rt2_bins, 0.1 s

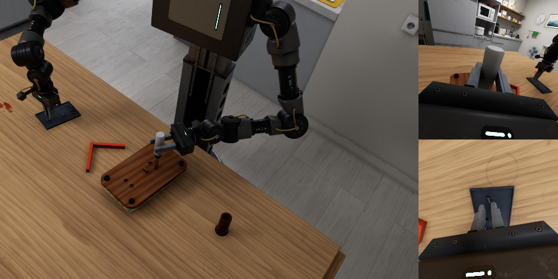R 450 -418 36, -1 5 -100, -23 -97 -5, 14. L 484 67 196, 77 -64 -3, -64 -77 0, 30. Base. Camera 1307 457 1250, -66 -17 -73, -42 89 17

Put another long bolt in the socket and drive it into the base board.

0 128 128 128 126 126 128 223 128 128 127 128 128 128 255 128 128 128
